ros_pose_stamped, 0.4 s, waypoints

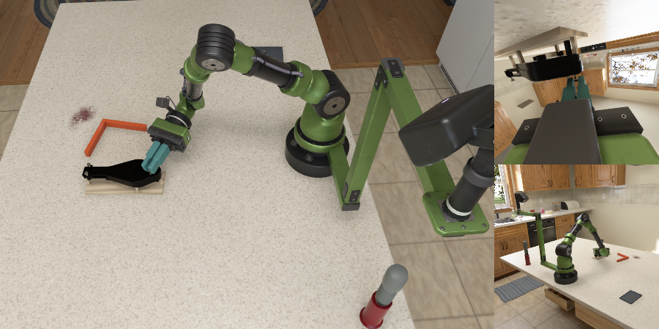R 433 78 82, 49 85 -20, -87 50 0, 8. Camera 249 765 891, -5 -64 -77, -100 8 0
pose: {position: {x: 0.4331, y: 0.0777, z: 0.0821}, orientation: {x: -0.389, y: 0.669, z: 0.317, w: 0.549}}
gripper: {position: 0.0084}

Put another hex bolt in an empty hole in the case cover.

pose: {position: {x: 0.4331, y: 0.0777, z: 0.0801}, orientation: {x: -0.385, y: 0.673, z: 0.312, w: 0.548}}
gripper: {position: 0.0003}
